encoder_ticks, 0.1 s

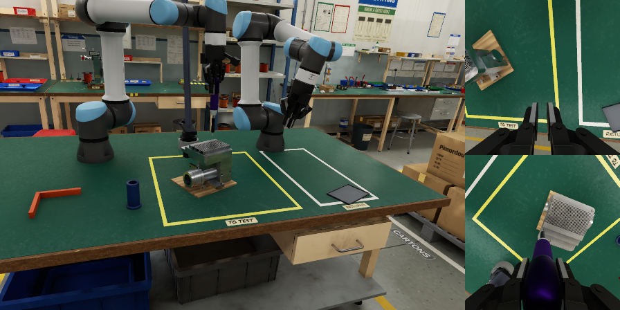R joints 46 0 90 91 89 1, 312 32 353, 1 2 -100, 71 -71 -1, 34. L joints -6 -10 111 94 78 -13, 461 279 258, -10 -22 -97, 9 97 -23, 11. Camera 1445 -291 544, -88 32 -36, 32 95 7
2567,2049,3067,3083,3066,2055,34,1975,1939,3312,3119,2932,1897,11

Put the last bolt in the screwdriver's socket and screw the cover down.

2567,2049,3066,3082,3066,2054,1,1975,1905,3319,3126,2992,1726,11
